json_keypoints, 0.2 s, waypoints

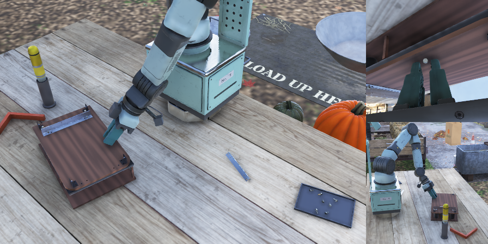R 371 -8 95, 47 -36 -80, 61 79 0, 14. Camera 835 708 871, -56 -51 -66, -67 75 -1
{"arm": {"points": [314.5, 35.4, 191.7, 360.5, -21.8, 95.2, 381.3, 5.2, 95.1]}}

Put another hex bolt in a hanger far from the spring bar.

{"arm": {"points": [295.7, 50.6, 171.1, 358.3, -20.2, 95.3, 379.3, 6.7, 95.1]}}
